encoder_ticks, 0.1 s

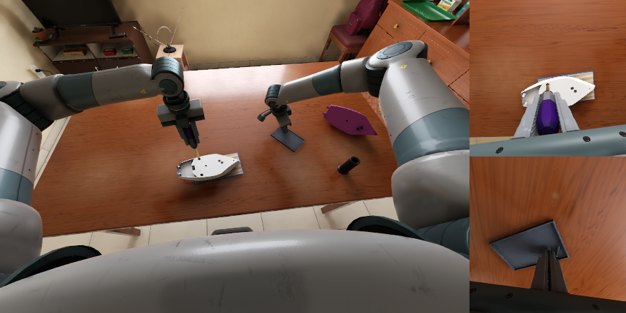R joints 86 28 -125 84 -107 72 -34, 652 -319 19, 6 -40 -91, 99 15 0, 2. L joints 78 34 -85 119 -99 93 -88, 507 118 187, -1 -1 -100, 14 -99 0, 29. Torso joints 754. Base. Camera 123 -6 702, 50 -5 -86, -9 -100 0
3024,2372,625,3003,830,2864,1661,2,2939,2432,1076,3398,917,3106,1052,29,754,0,0,2048

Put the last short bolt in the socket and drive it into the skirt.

3046,2385,630,3033,838,2878,1663,3,2940,2432,1077,3399,919,3107,1053,0,754,0,0,2048
